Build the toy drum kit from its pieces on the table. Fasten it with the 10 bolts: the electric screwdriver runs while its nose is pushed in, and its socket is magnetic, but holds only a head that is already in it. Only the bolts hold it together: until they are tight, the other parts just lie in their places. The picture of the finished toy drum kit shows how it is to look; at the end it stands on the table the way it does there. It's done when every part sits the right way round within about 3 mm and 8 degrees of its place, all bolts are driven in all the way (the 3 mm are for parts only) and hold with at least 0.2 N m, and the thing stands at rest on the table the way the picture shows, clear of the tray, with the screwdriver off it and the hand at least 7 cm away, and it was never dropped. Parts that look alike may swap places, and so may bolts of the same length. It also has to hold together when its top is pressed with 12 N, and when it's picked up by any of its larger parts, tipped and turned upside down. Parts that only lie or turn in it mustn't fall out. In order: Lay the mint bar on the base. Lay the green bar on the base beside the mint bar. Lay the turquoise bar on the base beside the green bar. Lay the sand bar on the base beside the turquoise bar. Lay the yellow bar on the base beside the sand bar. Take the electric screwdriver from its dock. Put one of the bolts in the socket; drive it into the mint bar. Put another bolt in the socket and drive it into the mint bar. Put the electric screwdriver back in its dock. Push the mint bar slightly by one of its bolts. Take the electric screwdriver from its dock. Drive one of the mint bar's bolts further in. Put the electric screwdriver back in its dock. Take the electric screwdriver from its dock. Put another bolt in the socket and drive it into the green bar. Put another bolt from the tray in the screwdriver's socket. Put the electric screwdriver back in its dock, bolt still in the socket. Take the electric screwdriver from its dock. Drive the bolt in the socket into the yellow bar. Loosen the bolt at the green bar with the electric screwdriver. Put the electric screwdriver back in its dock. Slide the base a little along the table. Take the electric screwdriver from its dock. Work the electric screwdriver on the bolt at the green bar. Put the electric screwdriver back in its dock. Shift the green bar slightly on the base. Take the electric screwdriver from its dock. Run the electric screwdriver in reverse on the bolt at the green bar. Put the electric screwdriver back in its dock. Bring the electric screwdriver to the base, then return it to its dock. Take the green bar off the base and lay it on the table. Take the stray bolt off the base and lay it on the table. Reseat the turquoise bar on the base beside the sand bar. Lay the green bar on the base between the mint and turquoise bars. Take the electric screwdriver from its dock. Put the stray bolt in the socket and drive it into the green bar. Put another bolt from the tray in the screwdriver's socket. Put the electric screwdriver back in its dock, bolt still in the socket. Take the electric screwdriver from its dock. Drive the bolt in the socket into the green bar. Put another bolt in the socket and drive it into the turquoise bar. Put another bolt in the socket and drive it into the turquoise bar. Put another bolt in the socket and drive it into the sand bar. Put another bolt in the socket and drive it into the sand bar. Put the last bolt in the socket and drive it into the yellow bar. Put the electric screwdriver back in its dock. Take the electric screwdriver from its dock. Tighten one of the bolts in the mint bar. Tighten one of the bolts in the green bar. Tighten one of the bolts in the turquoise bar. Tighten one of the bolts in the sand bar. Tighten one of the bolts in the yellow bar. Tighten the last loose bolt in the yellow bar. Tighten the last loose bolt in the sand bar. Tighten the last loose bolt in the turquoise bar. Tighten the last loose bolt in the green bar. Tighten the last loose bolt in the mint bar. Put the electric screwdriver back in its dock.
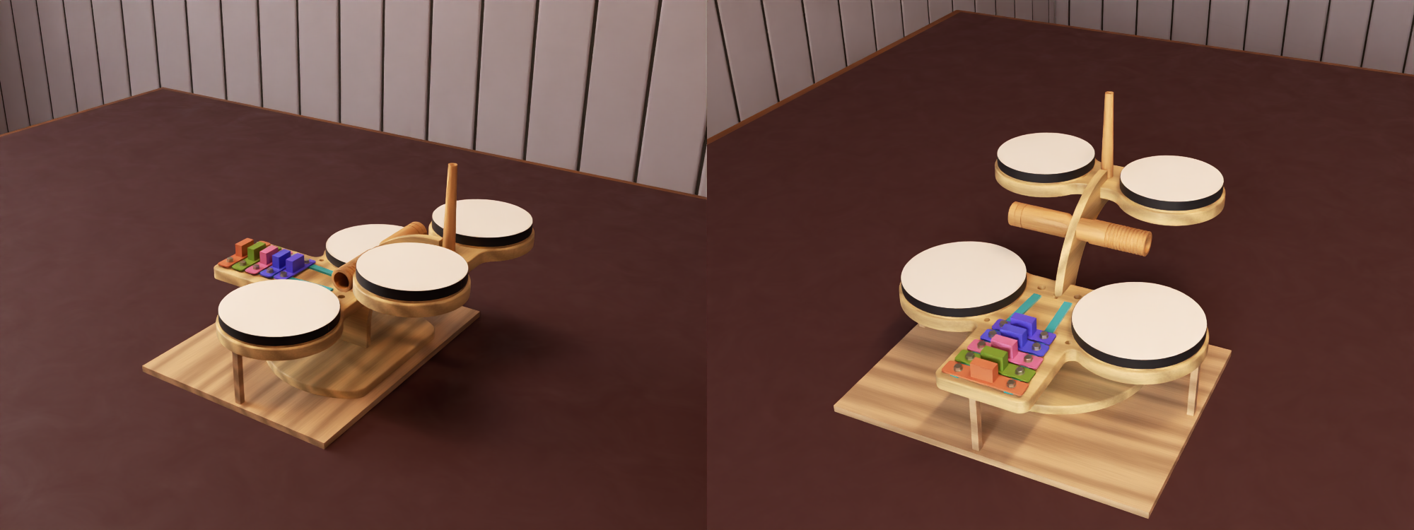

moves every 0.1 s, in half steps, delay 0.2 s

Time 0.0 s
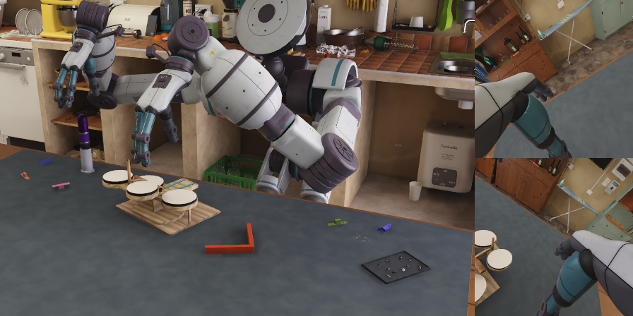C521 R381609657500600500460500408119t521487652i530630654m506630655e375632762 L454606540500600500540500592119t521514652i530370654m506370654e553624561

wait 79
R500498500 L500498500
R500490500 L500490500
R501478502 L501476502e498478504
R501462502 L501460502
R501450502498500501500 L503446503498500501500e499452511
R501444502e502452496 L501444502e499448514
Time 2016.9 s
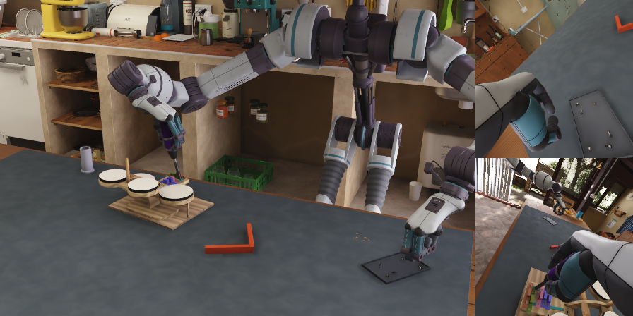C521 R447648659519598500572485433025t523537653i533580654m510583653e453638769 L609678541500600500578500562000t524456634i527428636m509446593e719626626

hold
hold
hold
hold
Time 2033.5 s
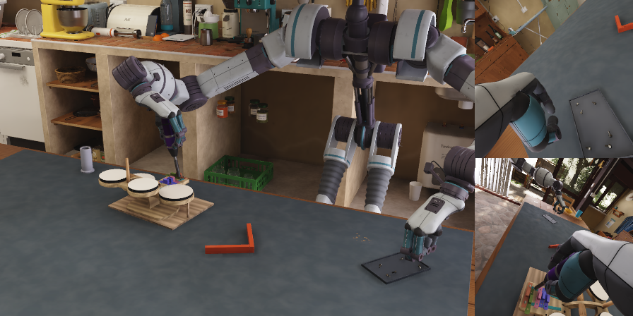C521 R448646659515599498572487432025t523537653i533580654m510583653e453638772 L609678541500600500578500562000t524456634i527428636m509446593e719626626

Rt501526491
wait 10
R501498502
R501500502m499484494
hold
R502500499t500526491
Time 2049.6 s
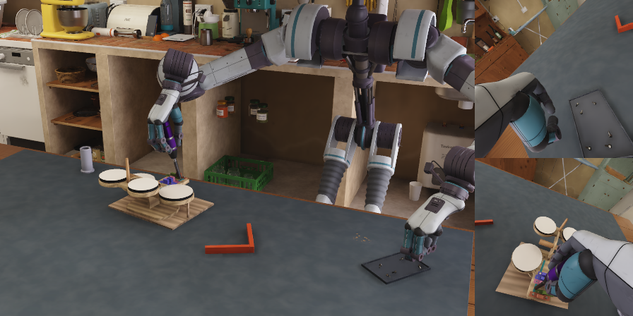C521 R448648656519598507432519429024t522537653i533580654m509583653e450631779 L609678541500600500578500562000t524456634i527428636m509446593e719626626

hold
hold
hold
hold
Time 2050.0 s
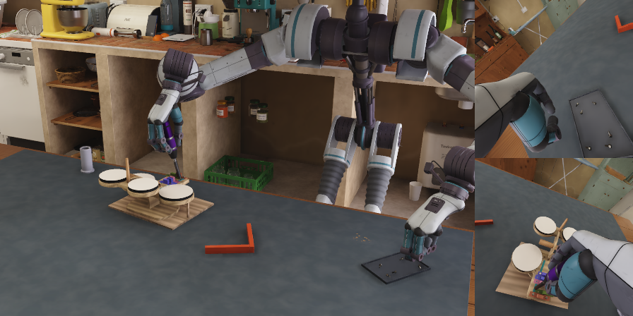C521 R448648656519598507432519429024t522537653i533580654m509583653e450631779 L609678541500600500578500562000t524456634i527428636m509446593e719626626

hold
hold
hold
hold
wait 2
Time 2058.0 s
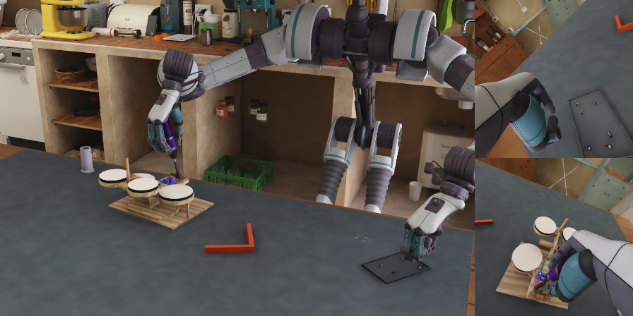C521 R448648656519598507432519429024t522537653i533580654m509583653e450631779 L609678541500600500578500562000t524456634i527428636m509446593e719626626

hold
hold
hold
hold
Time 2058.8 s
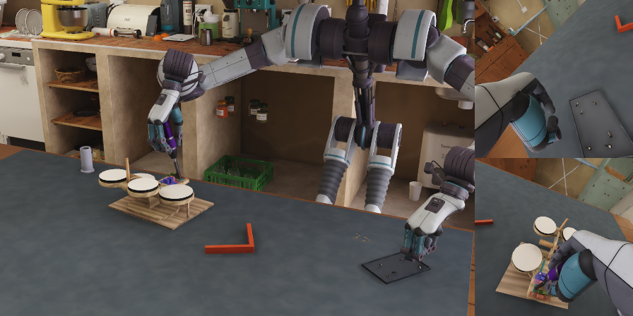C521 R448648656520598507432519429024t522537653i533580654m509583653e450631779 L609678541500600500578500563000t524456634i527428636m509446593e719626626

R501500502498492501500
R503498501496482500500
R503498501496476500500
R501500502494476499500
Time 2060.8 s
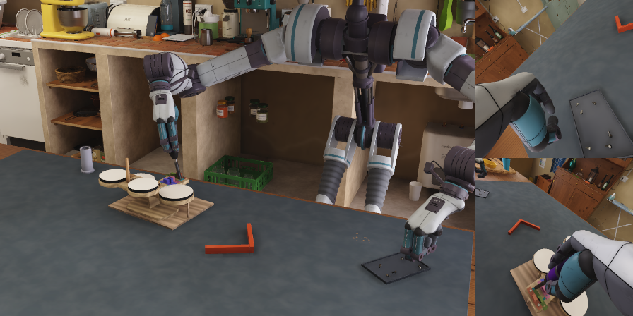C521 R449648658515599503500503400024t522537653i533580654m509583653e452630788 L609678540500600500578500562000t524456634i527428636m509446593e719626626

R501502502496474500500
R501502502494474499500
R501500502496476498500
R501500502497476499500
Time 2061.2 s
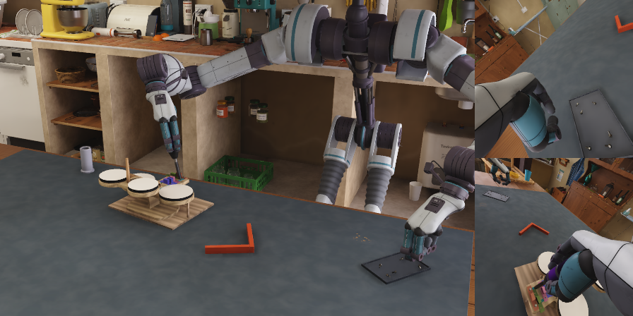C521 R449648658514599502518499402024t522537653i533580654m509583653e452631787 L609678541500600500578500563000t524456634i527428636m509446593e719626626

R500500500497484499500
hold
R500500500500498500500
hold
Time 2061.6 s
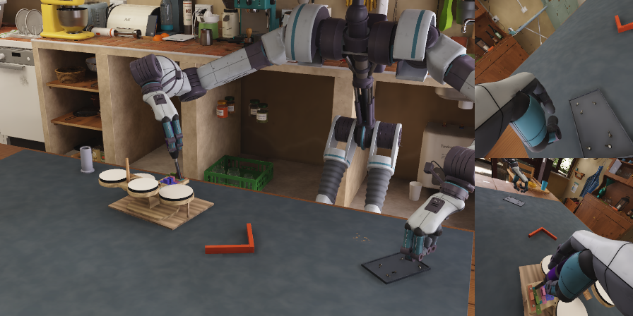C521 R449648658515599501532496405024t522537653i533580654m509583653e452632785 L609678540500600500578500562000t524456634i527428636m509446593e719626626

hold
hold
Re497488507
hold
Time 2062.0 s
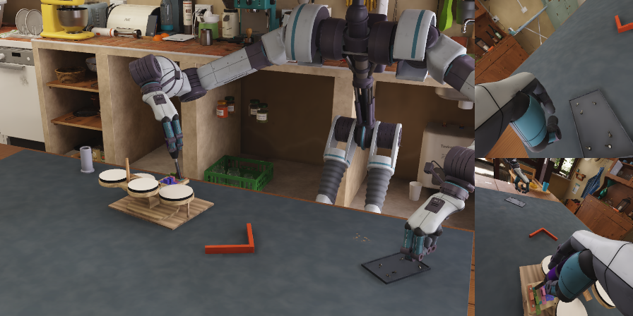C521 R449648658515599501532497405024t522537653i533580654m509583653e452632784 L609678541500600500578500562000t524456634i527428636m509446593e719626626

hold
hold
hold
hold
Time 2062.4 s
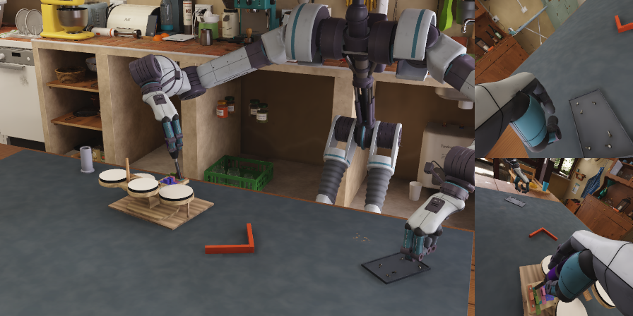C521 R449648658515599501532497405024t522537653i533580654m509583653e451631785 L609678541500600500578500562000t524456634i527428636m509446593e719626626

hold
hold
hold
hold
hold
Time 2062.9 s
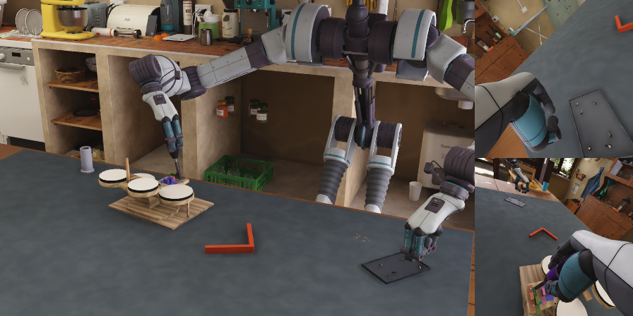C521 R449648658515599501532497405024t522537653i533580654m509583653e451631785 L609678541500600500578500562000t524456634i527428636m509446593e719626626

hold
R501500502501500502500
R504498500500500504500
R507498500
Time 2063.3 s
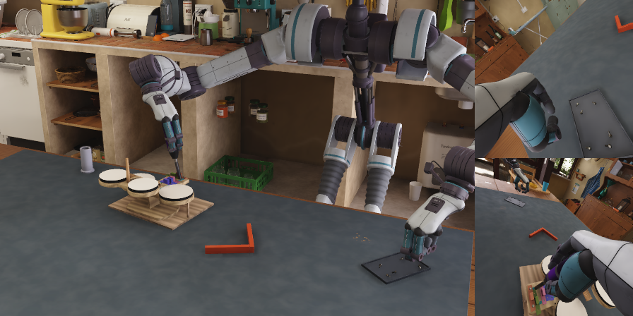C521 R449648659514599502532497405024t522537653i533580654m509583653e451630785 L609678541500600500578500563000t524456634i527428636m509446593e719626626

R507498500500500504500
R506500501499500506500
R507498500499500506500
R507498500501500506500
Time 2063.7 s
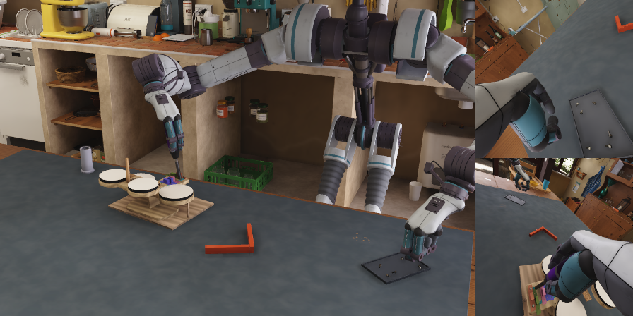C521 R450648658511599501532498405024t522537653i533580654m509583653e451630786 L609678541500600500578500563000t524456634i527428636m509446593e719626626

R507500500501500506500
R507500500500500504500
R503498501
hold
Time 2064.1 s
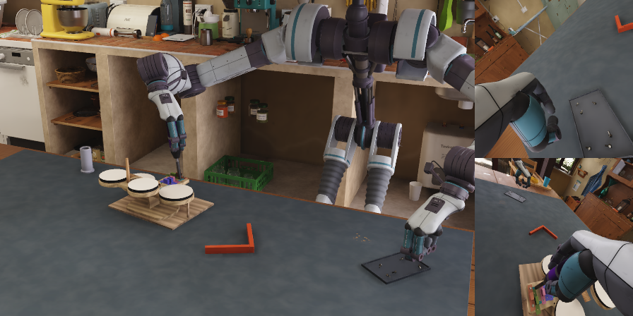C521 R451647659507600502532499405024t522537653i533580654m509583653e451629787 L609678540500600500578500562000t524456634i527428636m509446593e719626626

R500500500
hold
hold
hold
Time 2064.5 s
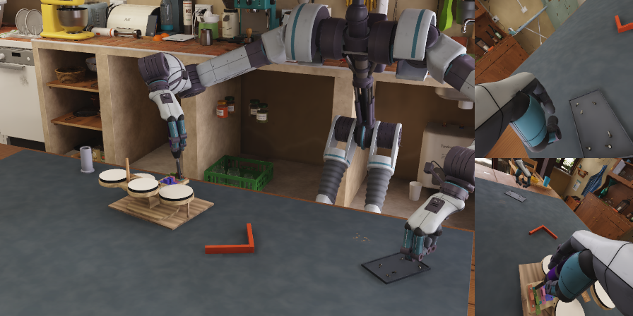C521 R451647659507600502532499405024t522537653i533580654m509583653e451629787 L609678541500600500578500562000t524456634i527428636m509446593e719626626

hold
hold
hold
hold
hold
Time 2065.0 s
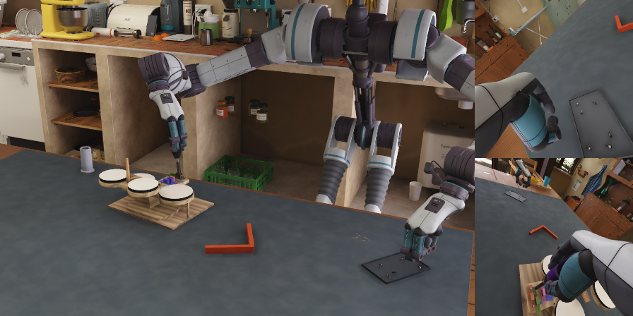C521 R451647659507600502532499405024t522537653i533580654m509583653e451629787 L609678541500600500578500562000t524456634i527428636m509446593e719626626

hold
hold
hold
hold
hold
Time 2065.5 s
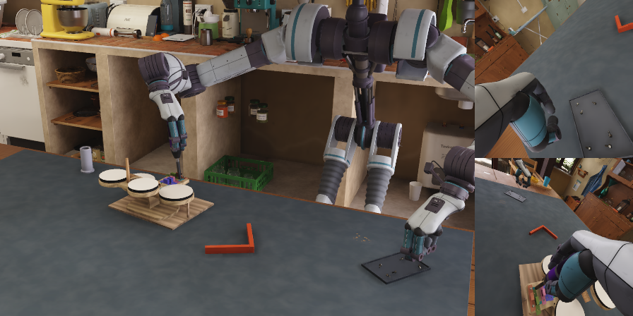C521 R451647659507600502532499405024t522537653i533580654m509583653e451629787 L609678541500600500578500562000t524456634i527428636m509446593e719626626

hold
hold
hold
hold
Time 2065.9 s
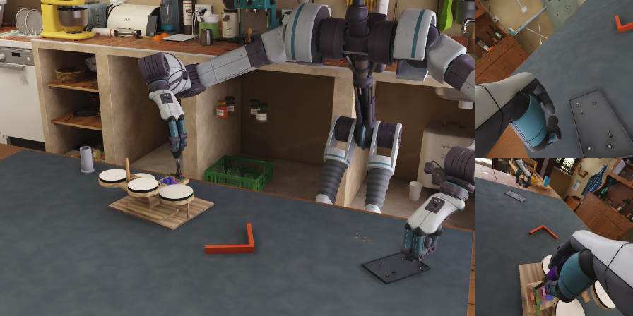C521 R451647659507600502532499405024t522537653i533580654m509583653e451629787 L609678541500600500578500562000t524456634i527428636m509446593e719626626

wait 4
R503500501499500503500
R504500500500500504500
R506498501500500504500
R507500500500500504500
R507500500499500506500
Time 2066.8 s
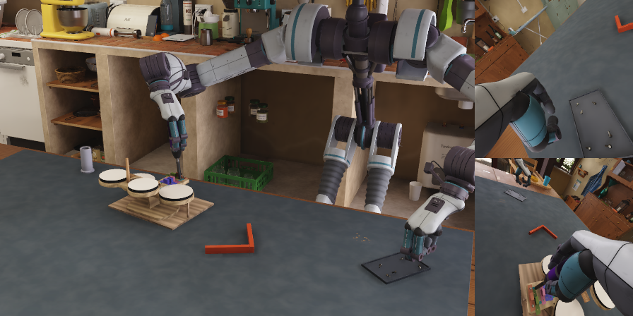C521 R451647659505600502532500405024t522537653i533580654m509583653e451629787 L609678541500600500578500563000t524456634i527428636m509446593e719626626

R507500500499500506500
R507498500501500506500
R507498500501498506500
R506500499
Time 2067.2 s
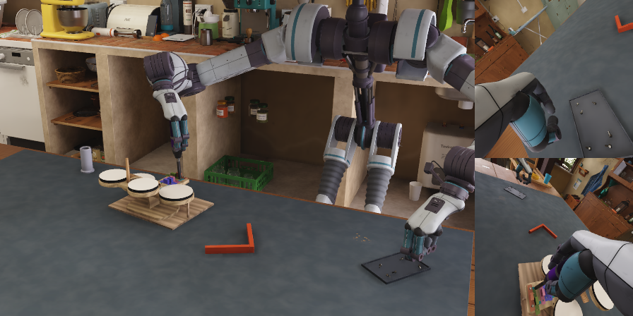C521 R453647659500600501532501405024t522537653i533580654m509583653e451628788 L609678541500600500578500562000t524456634i527428636m509446593e719626626

R503500501
hold
hold
R500498500
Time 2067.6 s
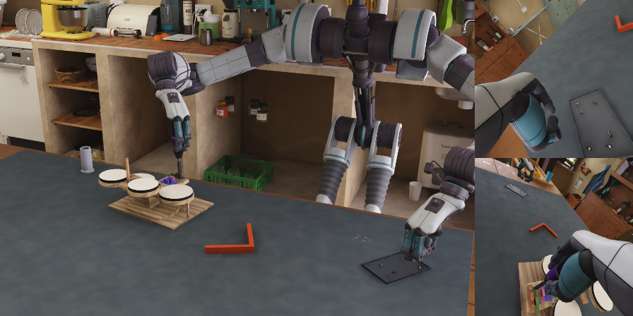C521 R453647659499600501532502405024t522537653i533580654m509583653e451628788 L609678541500600500578500563000t524456634i527428636m509446593e719626626

hold
hold
hold
Re494482509
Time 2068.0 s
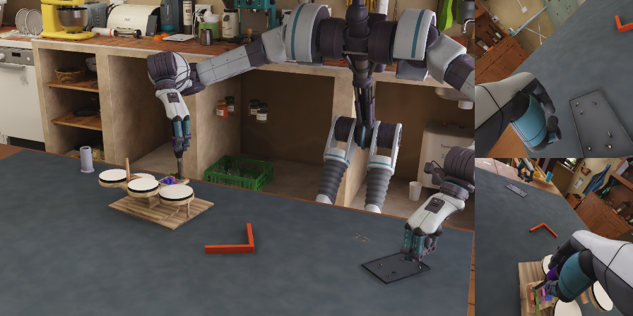C521 R453647659499600501532502405024t522537653i533580654m509583653e451628788 L609678541500600500578500562000t524456634i527428636m509446593e719626626

hold
hold
hold
hold
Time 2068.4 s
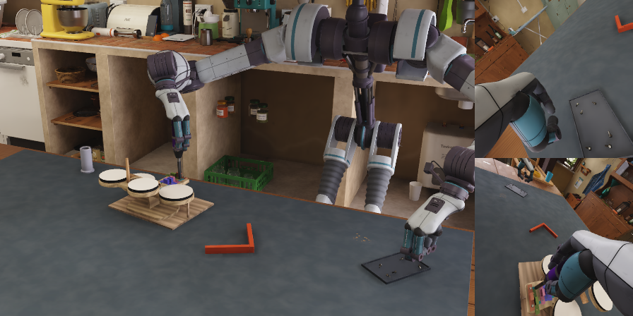C521 R453647659499600501532502405024t522537653i533580654m509583653e450625788 L609678541500600500578500562000t524456634i527428636m509446593e719626626

hold
hold
hold
hold
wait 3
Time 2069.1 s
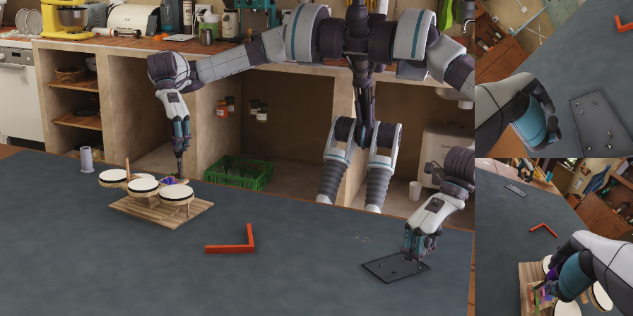C521 R453647659499600501532502405024t522537653i533580654m509583653e450625788 L609678541500600500578500563000t524456634i527428636m509446593e719626626

hold
hold
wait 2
R503500501499500503500
R506500501
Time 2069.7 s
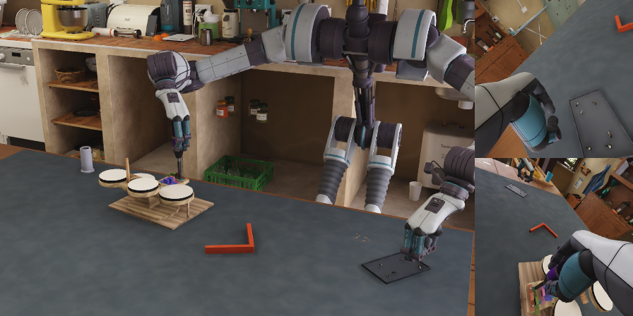C521 R453647659499600501532502405024t522537653i533580654m509583653e450625788 L609678541500600500578500562000t524456634i527428636m509446593e719626626

R507500500500500504500t500526491
R509500499501500506500
R509500499500500507500
R507500500
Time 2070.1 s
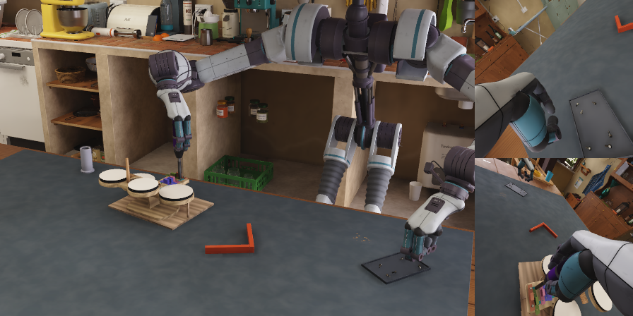C521 R454647659496600501532502405024t522537653i533580654m509583653e450625789 L609678541500600500578500563000t524456634i527428636m509446593e719626626

R508500502500500504500
R508500502500500504500
R504500500500500504500
R502500499
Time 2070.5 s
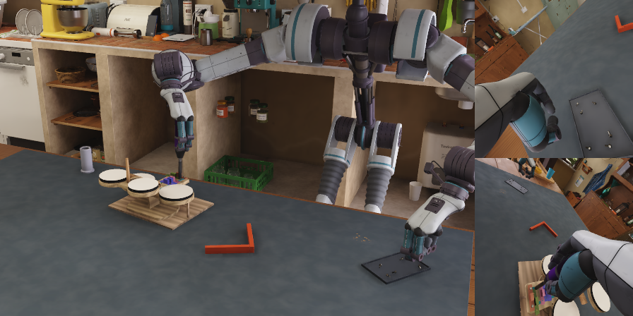C521 R456647659492600501532504405024t522537653i533580654m509583653e450624789 L609678541500600500578500563000t524456634i527428636m509446593e719626626

hold
Ri499491497
R501498502
hold
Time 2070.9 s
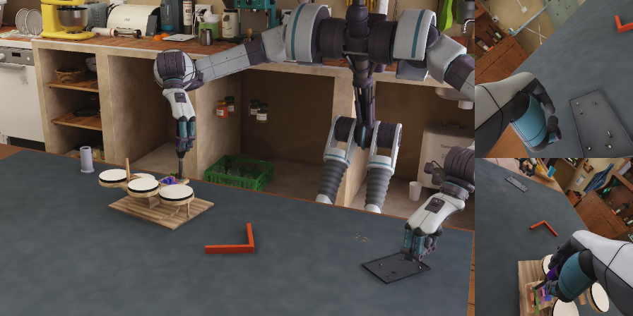C521 R456647659491600501532504405024t522537653i533580654m509583653e450624789 L609678541500600500578500562000t524456634i527428636m509446593e719626626

hold
hold
Re496488505
hold
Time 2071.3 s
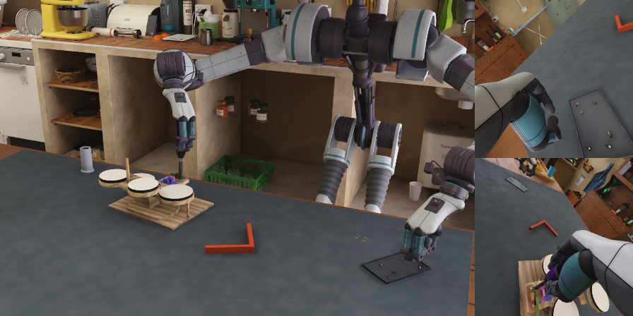C521 R456647659491600501532504405024t522537653i533580654m509583653e450624789 L609678541500600500578500563000t524456634i527428636m509446593e719626626

hold
hold
hold
hold
hold
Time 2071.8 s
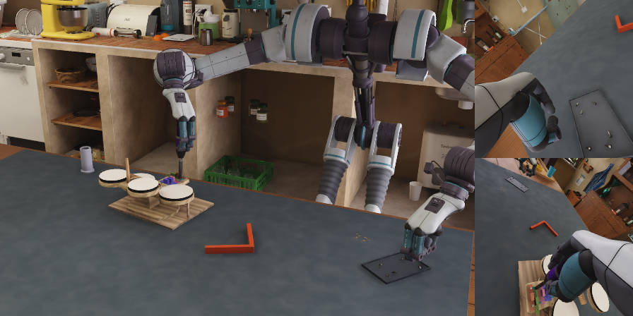C521 R456647659491600501532504405024t522537653i533580654m509583653e449623790 L609678541500600500578500562000t524456634i527428636m509446593e719626626

hold
hold
hold
hold
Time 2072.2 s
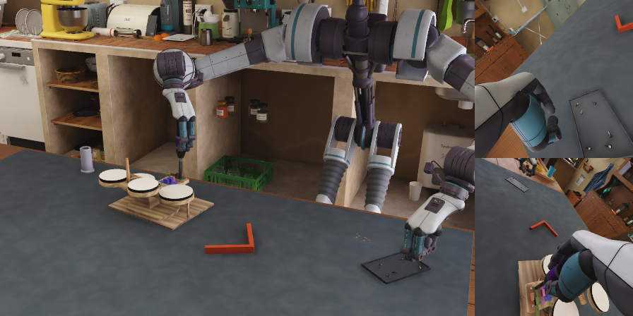C521 R456647659491600501532504405024t522537653i533580654m509583653e449623790 L609678540500600500578500563000t524456634i527428636m509446593e719626626

hold
hold
hold
hold
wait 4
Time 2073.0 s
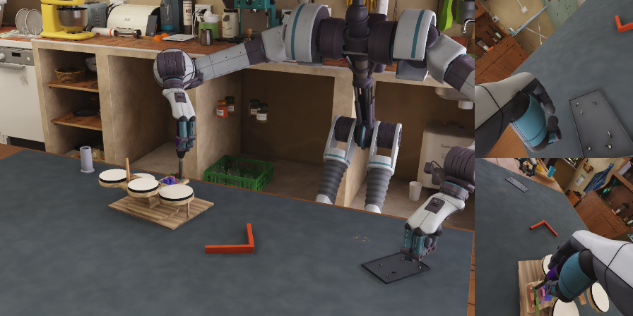C521 R456647659491600501532504405024t522537653i533580654m509583653e449623790 L609678541500600500578500563000t524456634i527428636m509446593e719626626

hold
hold
hold
hold
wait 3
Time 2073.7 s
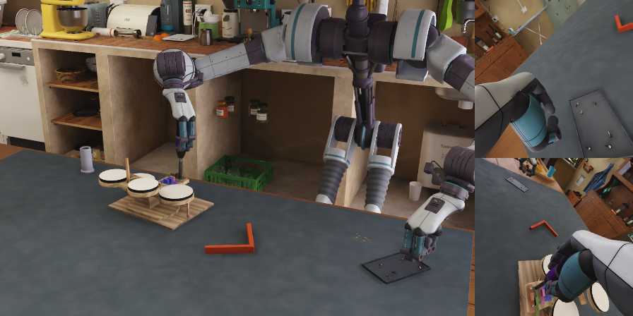C521 R456647659491600501532504405024t522537653i533580654m509583653e449623790 L609678541500600500578500562000t524456634i527428636m509446593e719626626

hold
hold
hold
hold
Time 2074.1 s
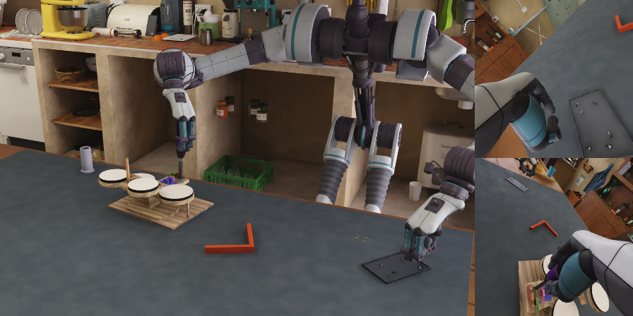C521 R456647659491600501532504405024t522537653i533580654m509583653e449623790 L609678541500600500578500562000t524456634i527428636m509446593e719626626

hold
hold
hold
hold
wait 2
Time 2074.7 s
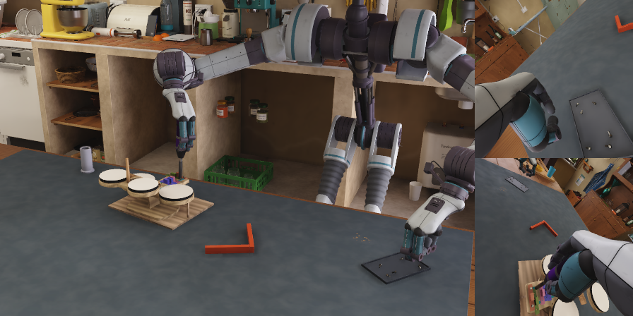C521 R456647659491600501532504405024t522537653i533580654m509583653e449623790 L609678541500600500578500562000t524456634i527428636m509446593e719626626

hold
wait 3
Rt501526491
hold
hold
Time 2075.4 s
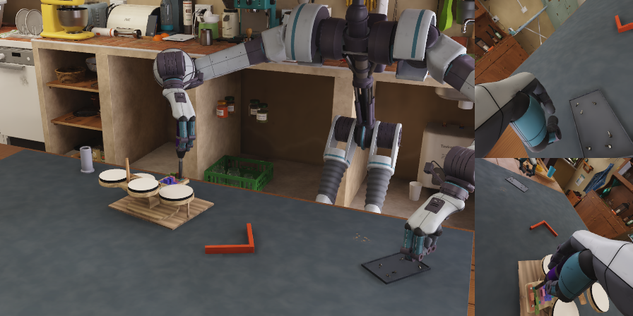C521 R456647659491600501532504405024t522537653i533580654m509583653e449623790 L609678541500600500578500563000t524456634i527428636m509446593e719626626

hold
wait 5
R503500501499500503500
R504500500
R507500500500500504500i498492498
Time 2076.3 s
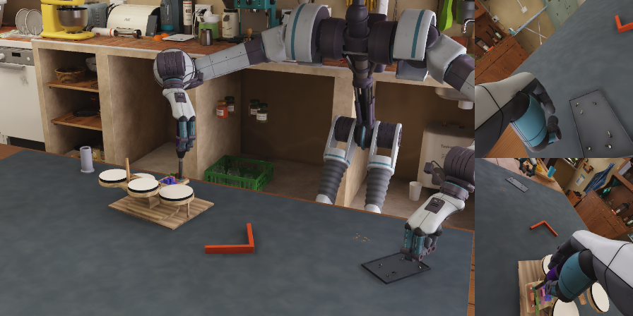C521 R456647659490600501532504405024t522537653i533580654m509583653e449623790 L609678541500600500578500562000t524456634i527428636m509446593e719626626

R507500500500500504500
R507502500500500504500
R506502501500500504500
R506500501500500504500
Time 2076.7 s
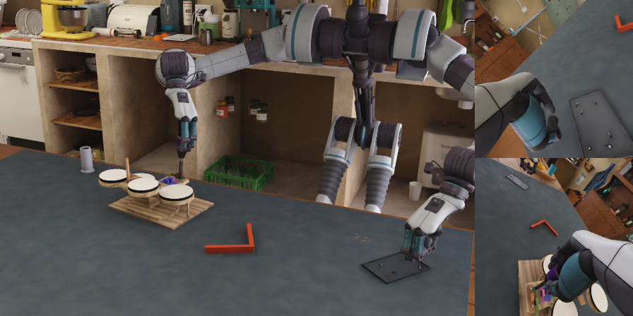C521 R457648659487599501531505405024t522537653i533580654m509583653e449622790 L609678541500600500578500563000t524456634i527428636m509446593e719626626

R504500500499500506500
R504500500
hold
R500500500
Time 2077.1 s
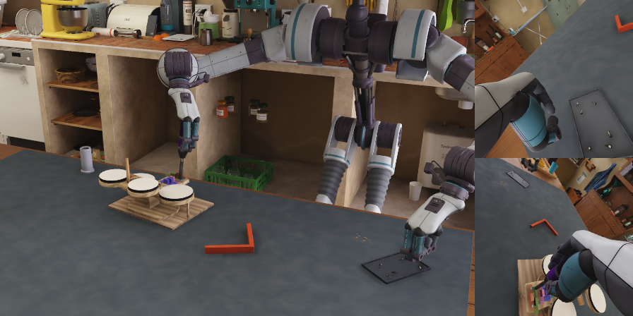C521 R458648659484599501531506405024t522537653i533580654m509583653e449622790 L609678541500600500578500562000t524456634i527428636m509446593e719626626

hold
hold
hold
hold
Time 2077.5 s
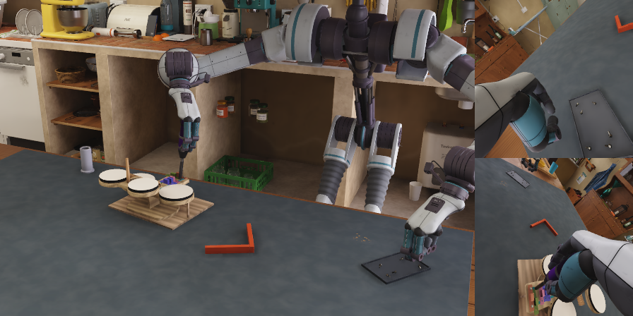C521 R458648659484599501531506405024t522537653i533580654m509583653e449622790 L609678541500600500578500562000t524456634i527428636m509446593e719626626

hold
Re495486503
hold
hold
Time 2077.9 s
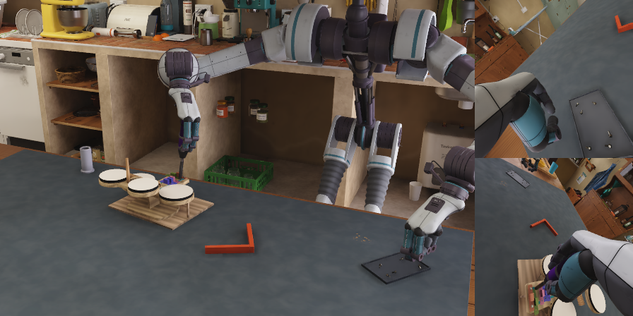C521 R458648659484599501531506405024t522537653i533580654m509583653e449621790 L609678541500600500578500563000t524456634i527428636m509446593e719626626

hold
hold
hold
hold
